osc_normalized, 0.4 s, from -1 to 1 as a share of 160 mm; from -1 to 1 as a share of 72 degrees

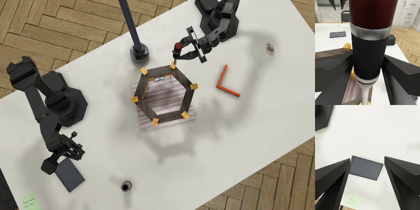R 310 -469 271, 1 0 -100, 87 50 1, 40. L 200 83 350, -14 -94 -31, -99 15 0, 30. Camera 515 -192 1414, -16 10 -98, 50 87 0

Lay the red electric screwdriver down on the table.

[0.000, 0.000, 0.002, 0.000, 0.000, 0.000, -0.23, -0.003, 0.003, 0.032, 0.001, -0.002, -0.001, 0.23]
